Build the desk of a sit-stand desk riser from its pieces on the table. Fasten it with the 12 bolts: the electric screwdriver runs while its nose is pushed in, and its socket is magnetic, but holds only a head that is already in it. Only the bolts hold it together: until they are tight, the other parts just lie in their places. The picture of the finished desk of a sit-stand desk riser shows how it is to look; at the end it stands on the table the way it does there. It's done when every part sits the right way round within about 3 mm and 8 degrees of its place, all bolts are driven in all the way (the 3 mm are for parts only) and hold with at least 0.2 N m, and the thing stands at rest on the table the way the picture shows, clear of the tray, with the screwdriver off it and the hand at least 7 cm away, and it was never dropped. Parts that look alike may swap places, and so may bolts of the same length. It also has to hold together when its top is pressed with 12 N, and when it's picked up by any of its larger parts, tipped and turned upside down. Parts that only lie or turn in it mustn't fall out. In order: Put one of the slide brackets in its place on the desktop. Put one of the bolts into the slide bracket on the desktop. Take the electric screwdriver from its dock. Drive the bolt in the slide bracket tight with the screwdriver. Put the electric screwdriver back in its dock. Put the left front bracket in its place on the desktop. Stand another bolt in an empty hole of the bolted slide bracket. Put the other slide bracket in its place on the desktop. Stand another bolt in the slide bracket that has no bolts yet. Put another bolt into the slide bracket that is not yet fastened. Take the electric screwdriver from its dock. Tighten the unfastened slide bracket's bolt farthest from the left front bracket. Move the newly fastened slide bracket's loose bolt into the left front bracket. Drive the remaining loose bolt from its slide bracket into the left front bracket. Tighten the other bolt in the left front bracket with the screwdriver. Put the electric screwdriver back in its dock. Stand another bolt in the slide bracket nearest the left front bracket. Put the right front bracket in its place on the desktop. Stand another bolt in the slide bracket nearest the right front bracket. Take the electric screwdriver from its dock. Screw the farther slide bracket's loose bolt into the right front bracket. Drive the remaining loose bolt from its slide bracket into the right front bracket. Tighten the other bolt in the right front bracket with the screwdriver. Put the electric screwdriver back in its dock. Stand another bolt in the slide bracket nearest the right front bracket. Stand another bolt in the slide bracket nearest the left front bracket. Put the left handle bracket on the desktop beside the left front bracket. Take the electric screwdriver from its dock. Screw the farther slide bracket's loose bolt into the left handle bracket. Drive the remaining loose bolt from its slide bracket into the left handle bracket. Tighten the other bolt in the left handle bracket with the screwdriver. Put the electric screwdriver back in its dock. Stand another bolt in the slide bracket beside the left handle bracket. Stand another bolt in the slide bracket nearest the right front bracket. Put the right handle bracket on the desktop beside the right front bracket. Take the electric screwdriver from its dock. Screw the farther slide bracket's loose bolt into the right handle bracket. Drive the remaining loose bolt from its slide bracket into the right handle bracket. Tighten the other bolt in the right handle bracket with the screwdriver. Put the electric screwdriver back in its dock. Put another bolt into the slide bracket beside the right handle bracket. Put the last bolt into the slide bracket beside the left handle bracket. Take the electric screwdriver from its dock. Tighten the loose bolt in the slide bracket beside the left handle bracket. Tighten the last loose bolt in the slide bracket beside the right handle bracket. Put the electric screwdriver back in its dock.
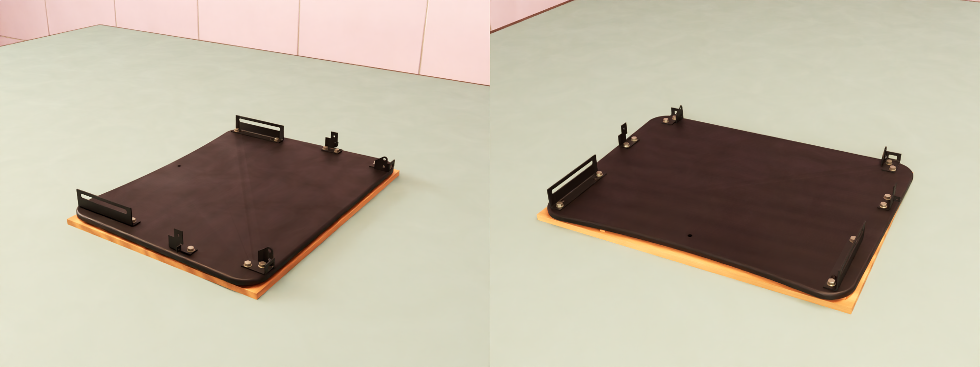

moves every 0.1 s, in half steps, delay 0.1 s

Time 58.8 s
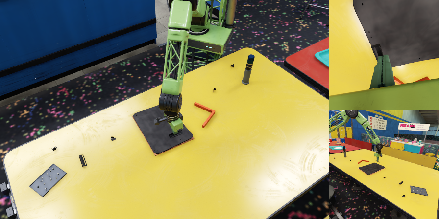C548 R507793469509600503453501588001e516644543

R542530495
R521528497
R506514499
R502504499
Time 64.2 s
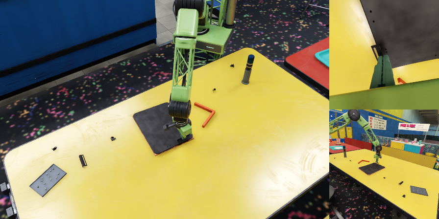C548 R515802468509600504452501587001e522650538

R501510502
R500510500
hold
R499504498
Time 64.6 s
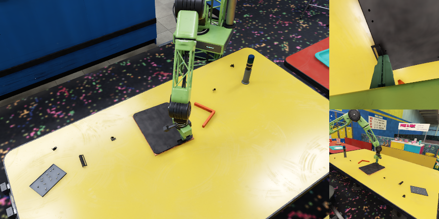C548 R515804468509600504452501587001e522651537

R500502500
R500504500
hold
R500502500
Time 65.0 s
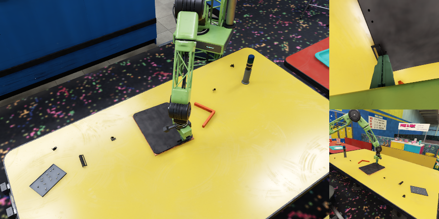C548 R515805468509600504452501587001e521652537

R500504500
hold
R500500500
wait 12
R500502500502498499514
R500502500502498499503
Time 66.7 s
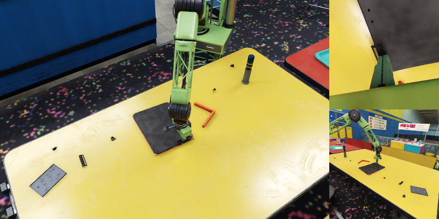C548 R515805468509600504451501587001e522652537

R500502500500500500500
hold
hold
hold
hold
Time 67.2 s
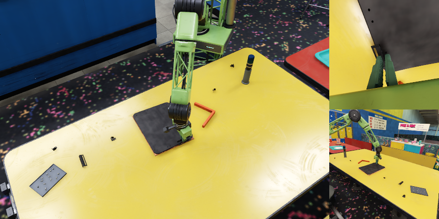C548 R515805468509599505451500587008e521652536

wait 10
R500494500
R500484500
R500476500
R500476500
R500484500
